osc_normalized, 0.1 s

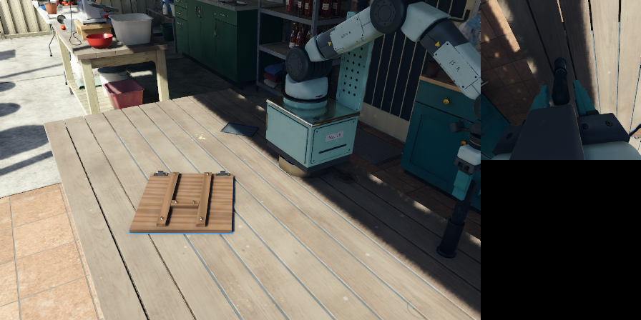R -41 561 201, 0 0 -100, 100 -10 0, 48. Camera 830 963 729, -43 -75 -49, -87 50 0

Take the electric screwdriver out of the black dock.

[-0.002, -0.001, -0.031, 0.000, 0.000, 0.000, -0.02]
